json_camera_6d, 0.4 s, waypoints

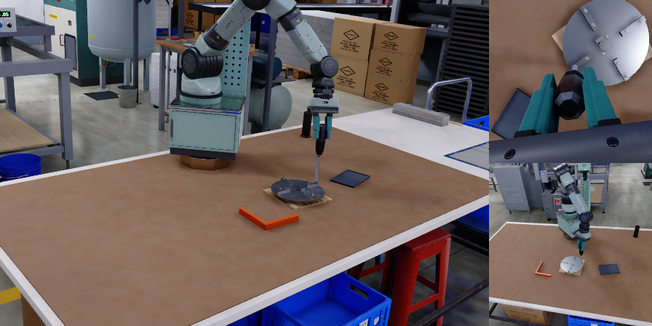R 258 -93 1835, -2 100 7, -99 -1 -17, 29. Camera 739, 7 -94 -35
{"arm": {"position": [0.258, -0.093, 1.835], "rotation": [0.169, 0.075, -0.983, -0.985, -0.012, -0.170], "gripper": 0.029}}

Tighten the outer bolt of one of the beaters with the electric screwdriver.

{"arm": {"position": [0.258, -0.090, 1.836], "rotation": [0.168, 0.080, -0.983, -0.985, -0.011, -0.169], "gripper": 0.000}}
